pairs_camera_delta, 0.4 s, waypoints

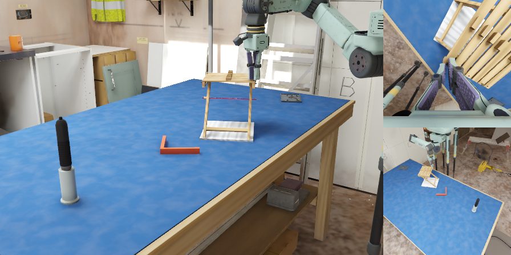R 229 -189 1515, 4 95 32, -40 -28 87, 5. Base. Camera 529, -1 -95 -32

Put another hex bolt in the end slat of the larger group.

position x=+0 y=+3 z=-4 rotation rx=+0.5 ry=+33.7 rz=+11.0 grip=-5 | base forward=+0 left=+0 turn_left=+0.0
